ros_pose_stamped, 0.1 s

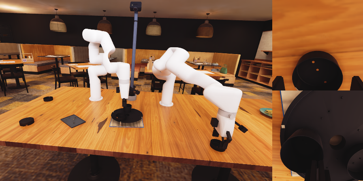R 346 -13 101, 2 3 -100, 99 11 3, 2. L 608 530 44, 0 0 -100, 100 -8 0, 89. Camera 1243 126 488, -95 -6 -30, -8 100 4
right_pose: {position: {x: 0.3462, y: -0.0129, z: 0.1006}, orientation: {x: 0.668, y: 0.744, z: 0.018, w: 0.000}}
right_gripper: {position: 0.0020}
left_pose: {position: {x: 0.6082, y: 0.5296, z: 0.0439}, orientation: {x: -0.736, y: -0.677, z: 0.001, w: 0.001}}
left_gripper: {position: 0.0890}

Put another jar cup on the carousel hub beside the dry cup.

right_pose: {position: {x: 0.3462, y: -0.0129, z: 0.1075}, orientation: {x: 0.668, y: 0.744, z: 0.019, w: 0.000}}
right_gripper: {position: 0.0288}
left_pose: {position: {x: 0.6082, y: 0.5300, z: 0.0304}, orientation: {x: -0.739, y: -0.673, z: 0.007, w: 0.001}}
